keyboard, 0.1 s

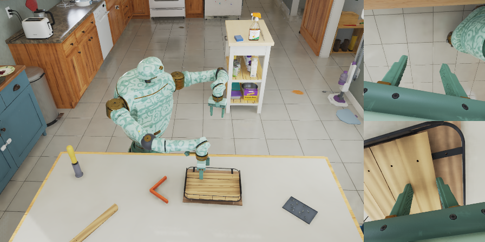R 63 1259 1152, -1 99 -10, 10 10 99, 44. L 186 1123 1542, 1 100 0, -94 0 33, 62. Base. Camera 1305, -2 60 80, 100 4 0

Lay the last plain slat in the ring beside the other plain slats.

R> z15
